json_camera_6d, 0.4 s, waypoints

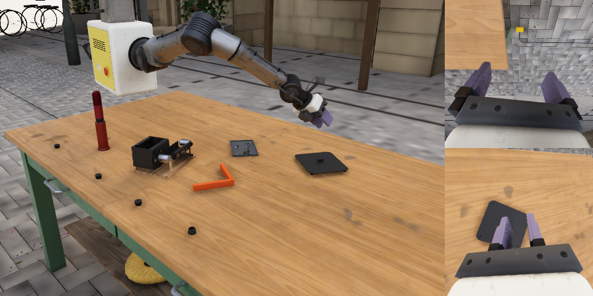R 341 -90 1333, 72 58 39, 55 -12 -83, 30. L -414 -528 2226, 1 92 39, -55 -32 77, 94. Base. Camera 1363, -2 -92 -39
{"right": {"position": [0.341, -0.090, 1.333], "rotation": [0.432, -0.806, 0.404, 0.548, -0.122, -0.828], "gripper": 0.030}, "left": {"position": [-0.414, -0.528, 2.226], "rotation": [-0.835, 0.227, -0.501, -0.550, -0.319, 0.772], "gripper": 0.094}, "base": [0.000, 0.000, 0.000]}

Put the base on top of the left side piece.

{"right": {"position": [0.339, -0.077, 1.339], "rotation": [0.096, -0.565, 0.819, 0.811, -0.432, -0.394], "gripper": 0.030}, "left": {"position": [-0.414, -0.528, 2.226], "rotation": [-0.835, 0.227, -0.501, -0.550, -0.319, 0.772], "gripper": 0.094}, "base": [0.000, 0.000, 0.000]}
